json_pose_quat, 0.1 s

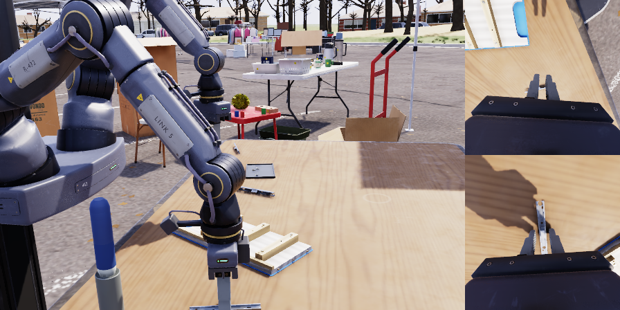R 560 -305 780, -1 0 -100, -25 97 0, 26. L 422 170 932, -1 0 -100, -76 64 0, 12. Base. Camera 738 -965 1231, -22 94 -27, 98 22 -4
{"right": {"position": [0.560, -0.305, 0.780], "rotation": [0.003, 0.124, -0.992, 0.000], "gripper": 0.026}, "left": {"position": [0.422, 0.170, 0.932], "rotation": [0.003, 0.422, -0.907, 0.000], "gripper": 0.012}, "base": [0.000, 0.000, 0.000]}

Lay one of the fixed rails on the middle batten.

{"right": {"position": [0.560, -0.305, 0.779], "rotation": [0.004, 0.123, -0.992, -0.001], "gripper": 0.000}}
